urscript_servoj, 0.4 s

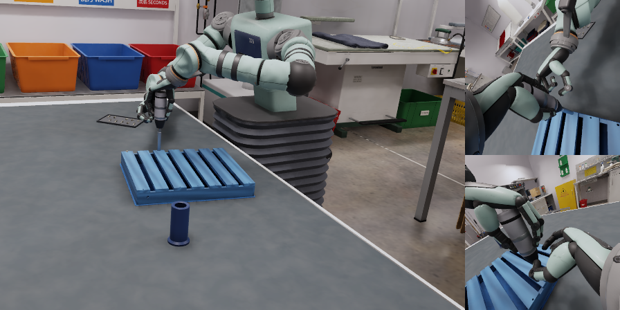R joints 61 10 -51 82 43 -36 95, 526 213 123, -16 90 -41, 98 17 1, 15, tips 15 20 91, 15 59 91, 6 38 53. L joints 59 76 -42 109 107 -67 13, 524 229 156, 0 -1 -100, -65 76 -1, 26, tips 13 -18 104, 19 -56 105, 5 -57 106. Torso joints 185. Base. Camera 1025 1567 567, -46 -82 -35, -88 46 9
servoj([1.0653, 0.1829, -0.8909, 1.4270, 0.7498, -0.6210, 1.6619]) # right
rq_move(207) # right
set_thumb([0.015, 0.020, 0.091]) # right
set_index([0.015, 0.059, 0.091]) # right
set_middle([0.006, 0.038, 0.053]) # right
servoj([1.0324, 1.3213, -0.7332, 1.9093, 1.8762, -1.1648, 0.2255]) # left
rq_move(173) # left
set_thumb([0.013, -0.018, 0.104]) # left
set_index([0.019, -0.056, 0.105]) # left
set_middle([0.005, -0.057, 0.106]) # left
set_torso([0.185])
set_base([0.000, 0.000, 0.0000])

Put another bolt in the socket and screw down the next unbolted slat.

servoj([1.2303, 0.4348, -1.0838, 1.4852, 1.0651, -0.4823, 1.4360]) # right
rq_move(165) # right
set_thumb([0.012, 0.011, 0.090]) # right
set_index([0.013, 0.068, 0.091]) # right
set_middle([0.006, 0.037, 0.061]) # right
servoj([0.8564, 1.3745, -0.6121, 1.8732, 2.0256, -1.0078, -0.0160]) # left
rq_move(220) # left
set_thumb([0.015, -0.043, 0.096]) # left
set_index([0.017, -0.042, 0.100]) # left
set_middle([0.005, -0.044, 0.100]) # left
set_base([0.000, 0.000, -0.0001])
